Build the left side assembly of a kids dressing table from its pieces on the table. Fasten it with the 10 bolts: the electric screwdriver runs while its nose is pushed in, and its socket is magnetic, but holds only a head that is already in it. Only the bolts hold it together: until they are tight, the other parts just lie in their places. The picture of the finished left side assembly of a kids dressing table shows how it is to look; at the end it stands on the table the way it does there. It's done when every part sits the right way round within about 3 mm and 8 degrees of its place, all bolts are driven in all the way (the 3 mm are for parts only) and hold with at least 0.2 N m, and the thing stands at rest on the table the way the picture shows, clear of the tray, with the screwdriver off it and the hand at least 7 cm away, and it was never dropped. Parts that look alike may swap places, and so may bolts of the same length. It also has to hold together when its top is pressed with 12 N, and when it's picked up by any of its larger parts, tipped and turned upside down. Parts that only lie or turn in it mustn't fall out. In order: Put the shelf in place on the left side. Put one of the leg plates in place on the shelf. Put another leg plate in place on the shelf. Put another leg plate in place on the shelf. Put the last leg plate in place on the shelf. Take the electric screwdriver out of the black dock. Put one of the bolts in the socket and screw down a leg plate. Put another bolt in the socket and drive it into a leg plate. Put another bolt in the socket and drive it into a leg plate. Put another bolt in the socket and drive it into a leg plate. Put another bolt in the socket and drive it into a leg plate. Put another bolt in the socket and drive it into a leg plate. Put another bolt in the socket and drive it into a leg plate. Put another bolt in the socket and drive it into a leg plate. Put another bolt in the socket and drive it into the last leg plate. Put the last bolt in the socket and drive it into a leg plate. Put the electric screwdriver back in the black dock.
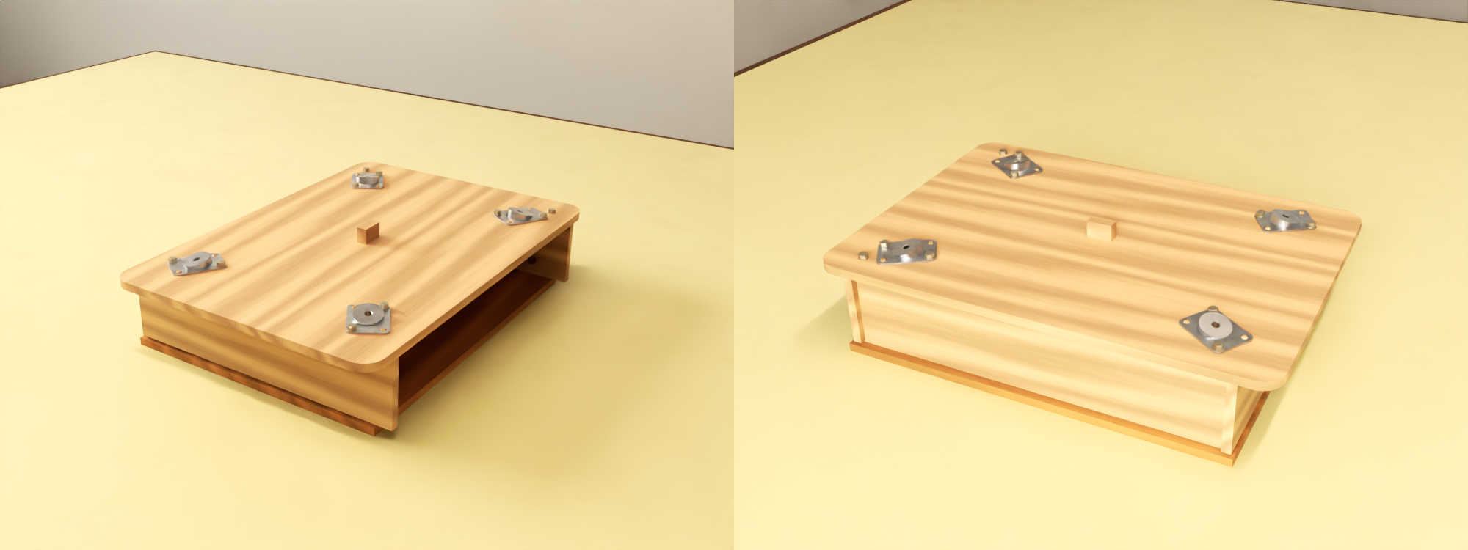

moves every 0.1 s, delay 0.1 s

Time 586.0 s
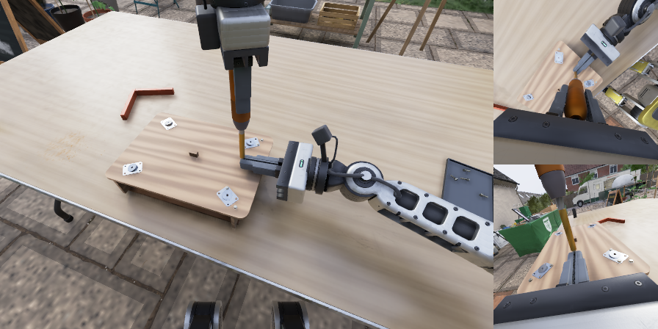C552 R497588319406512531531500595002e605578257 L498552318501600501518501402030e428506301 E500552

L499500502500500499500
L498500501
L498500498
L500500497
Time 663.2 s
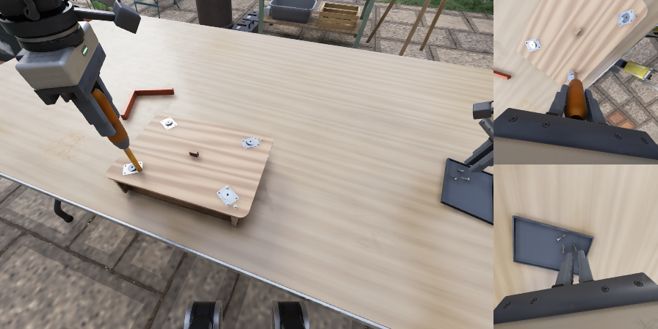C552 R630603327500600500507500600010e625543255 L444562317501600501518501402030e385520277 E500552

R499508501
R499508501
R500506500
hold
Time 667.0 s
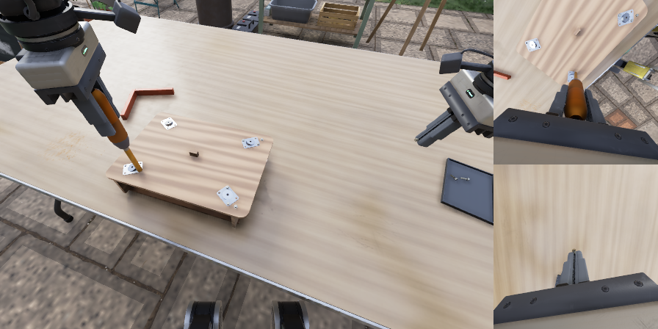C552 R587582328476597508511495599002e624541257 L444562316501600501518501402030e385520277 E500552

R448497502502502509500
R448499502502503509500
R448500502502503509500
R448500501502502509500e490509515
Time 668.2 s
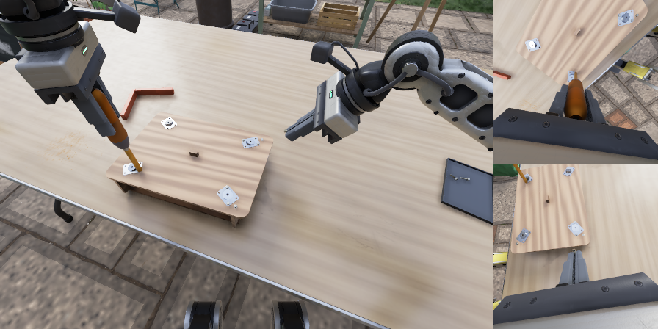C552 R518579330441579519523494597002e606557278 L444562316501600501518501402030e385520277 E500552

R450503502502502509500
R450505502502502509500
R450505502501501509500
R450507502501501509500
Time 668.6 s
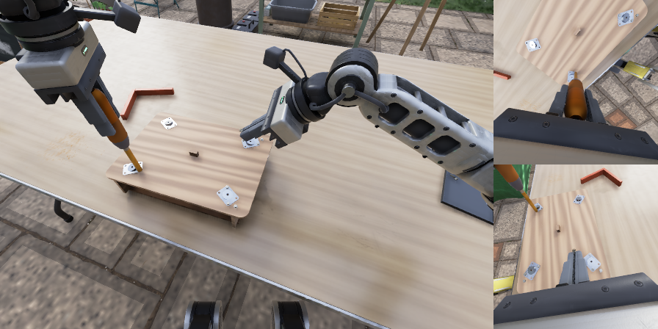C552 R495580330432569522527496596002e593565285 L444562316501600501518501402030e385520277 E500552

R450507502501502509500
R451507501501502509500
R454506501501502508500
R464508502501501506500
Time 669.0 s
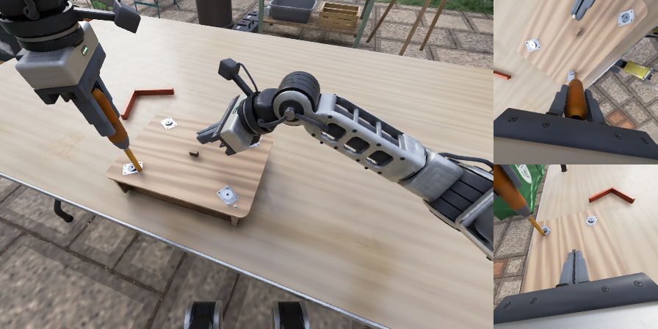C552 R473583331423559524529499596002e578572288 L444562316501600501518501402030e385520277 E500552

R474509502501501505500
R484512502
R491513503
R495513503500500500500
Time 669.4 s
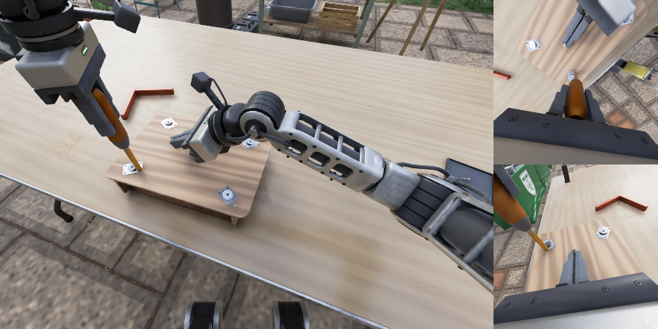C552 R461586331419553526530500595002e568576288 L444562316501600501518501402030e385520277 E500552

R496512502
R498507501
hold
R500502501
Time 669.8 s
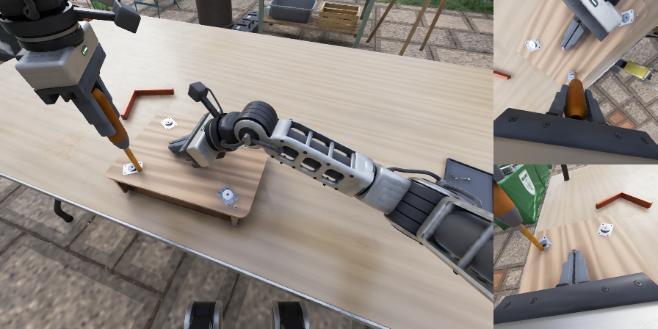C552 R459590332419553526530500595002e567578287 L444562316501600501518501402030e385520277 E500552

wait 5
L500505500
L500501500
L500498500
L500497500
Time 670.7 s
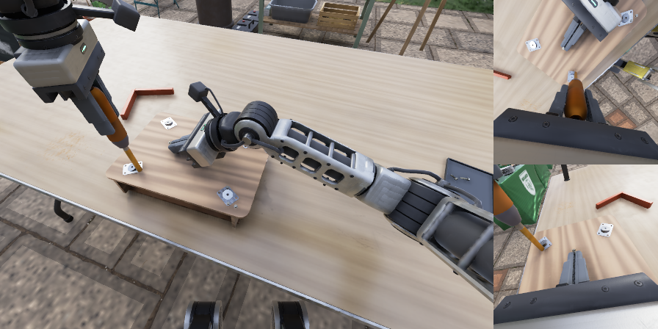C552 R459590331419553526530500595002e567578287 L444561316501600501518501402030e385520277 E500552

L500496500
R501498500500500500500 L500494500
R504490499500500501500
R512481497501500504500 L500494500
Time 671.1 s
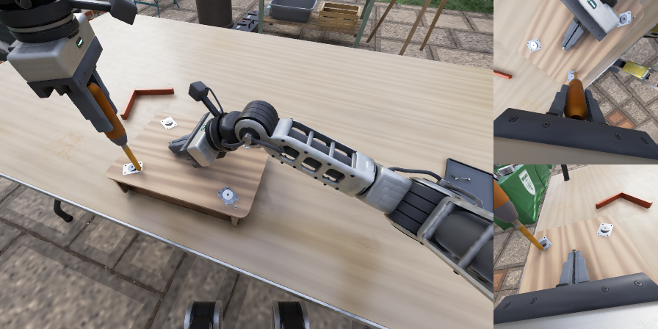C552 R460589331419552526530500595002e568577287 L444559316501600501518501402030e385519277 E500552

R525478492503500508500 L500484500
R536481488504500511500 L505477500
R541487486504500513500 L517478501
R543494485504499514500 L531484502
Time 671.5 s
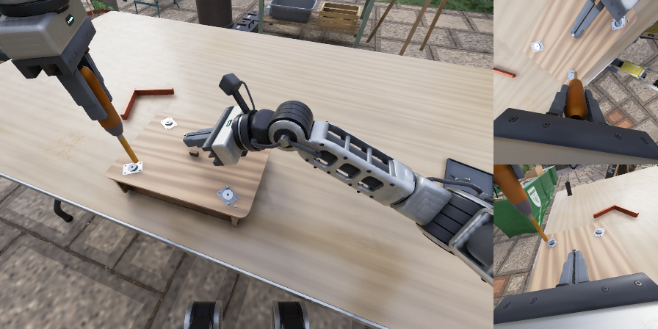C552 R472581328413541528531499595002e579578282 L446552316501600501518501402030e386517278 E500552

R544499486504499514500 L543491503
R541504487504500514500 L550496503e534488528
R535513489504500512500 L552498503
R527518492503500508500e515506466 L552499502
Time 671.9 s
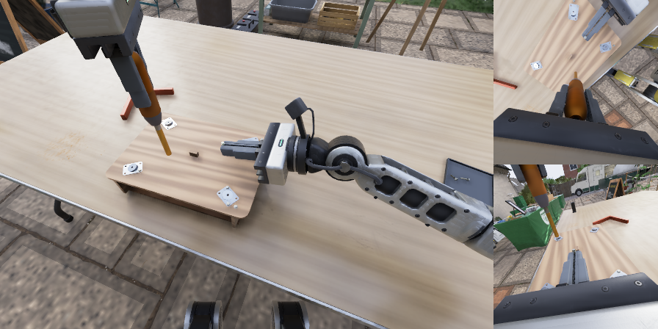C552 R490582321407520530530500595002e599577267 L465549318501600501518500402030e398513289 E500552

R519516495502500506500 L552499502
R511510496501500504500 L550499502
L547499502
L539500502
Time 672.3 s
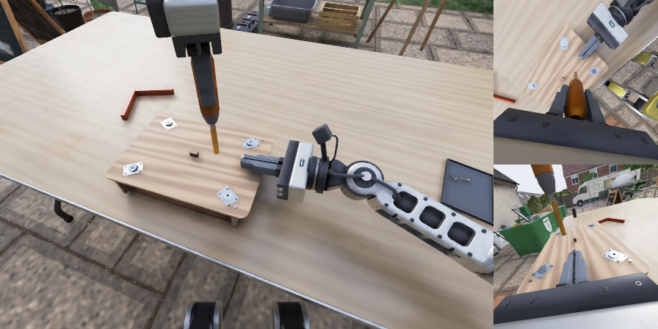C552 R498588319406512531531500595002e603581254 L488549319501600501518500402030e417509299 E500552

L526502501
L514503500
hold
L501500500
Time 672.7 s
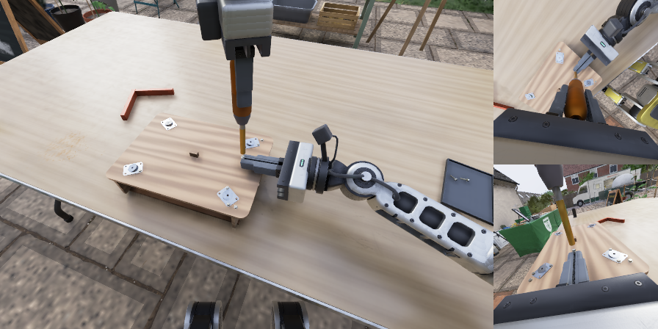C552 R498588319406512531531500595002e603581254 L498550319501600501518501402030e429509302 E500552

hold
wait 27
L500502500
L500506499
L499507499
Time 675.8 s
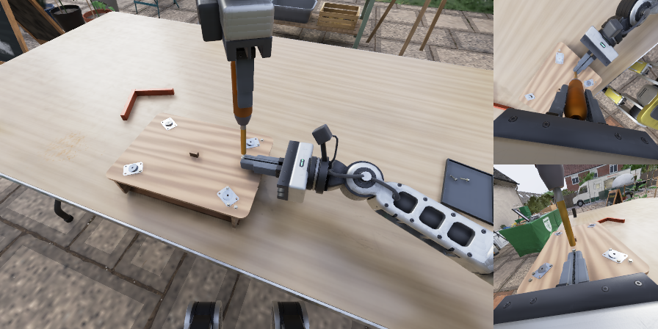C552 R498588319406512531531500595002e603581254 L498551319501600501518501402030e429509302 E500552

L499505500
L500503501
L501501502
L500500502
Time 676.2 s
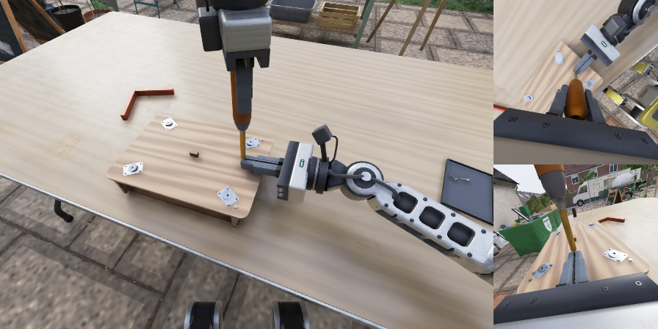C552 R498588319406513531531500595002e603581254 L498553319501600500518500402030e428510302 E500552

L498500500
L498500498
L500500497
R501499500501500501500 L502500498
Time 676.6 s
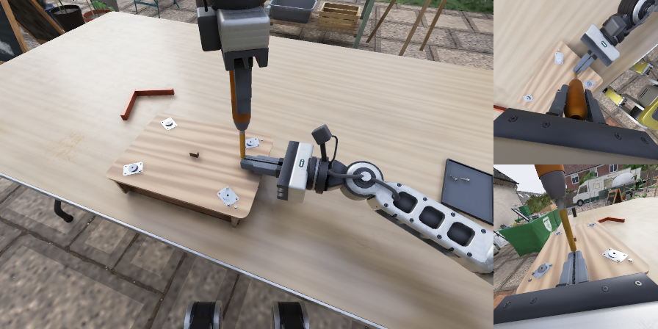C552 R498588319406513531531500595002e603581254 L498553319502600501518500402030e428510302 E500552

R501499500 L503501500
L501501502
L499500503
L497500501
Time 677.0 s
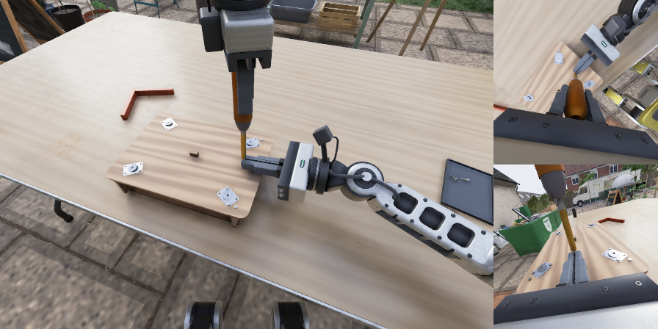C552 R498588319406512531531500595002e603581254 L498553319501600500518500402030e428510302 E500552

L497501499
L499501498
L502501498
L503501499
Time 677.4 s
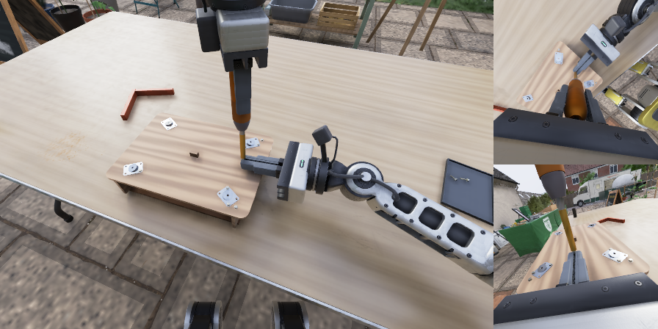C552 R498588319406512531531499595002e603582254 L498553319502600501518501402030e428510302 E500552

L502501502
L500501503
L498501501
hold
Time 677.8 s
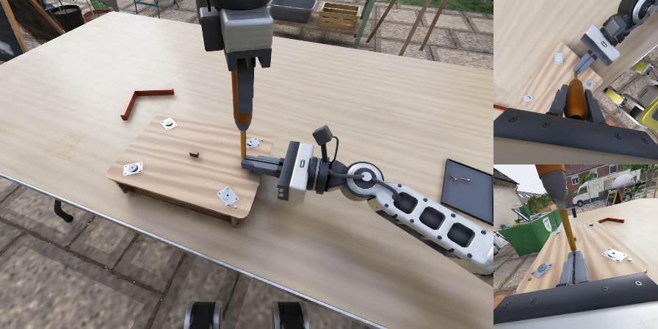C552 R498588319406512531531500595002e603581254 L498553319501600500518500402030e429510303 E500552

L499501499
L500502499
L500504500
L500506500
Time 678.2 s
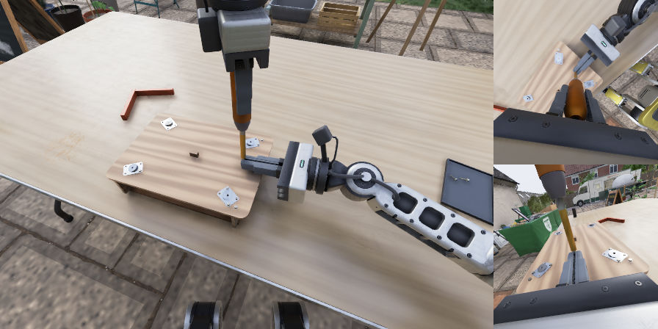C552 R498588319406512531531499595002e603581254 L498553319501600501518500402030e428510302 E500552

L500508500
L500508500
hold
L500502500
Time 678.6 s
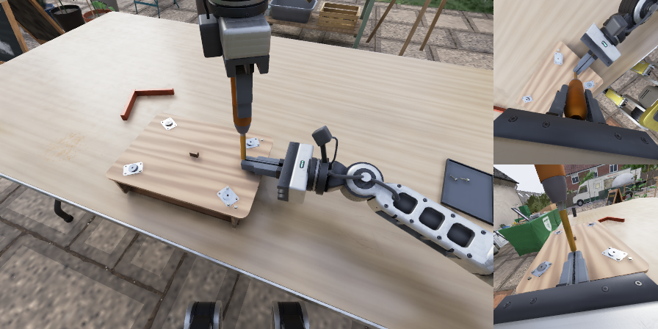C552 R498589319406513531531500595002e603581254 L498555319501600501518500402030e428511303 E500552

L500497500
L500496500
hold
hold
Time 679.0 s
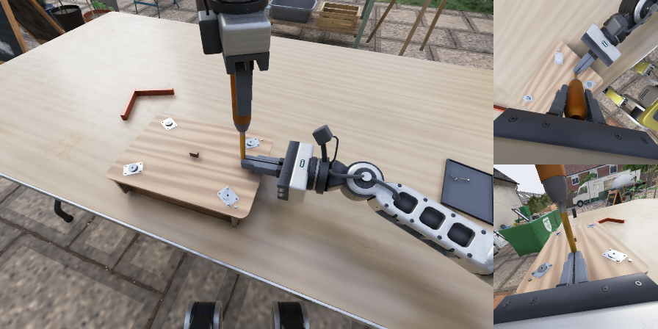C552 R498588319406512531531499595001e603581254 L498554319501600501518501402030e428511302 E500552

hold
hold
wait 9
R500500500500500500515
R500500500500500500511
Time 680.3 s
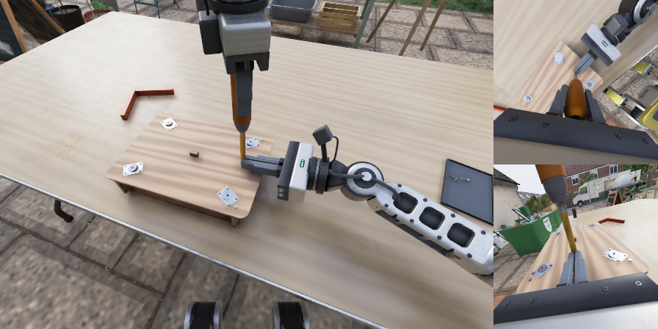C552 R498588319406512531531499595001e603582254 L498554319501600501518500402030e428511302 E500552

hold
hold
R500498499
R502488498
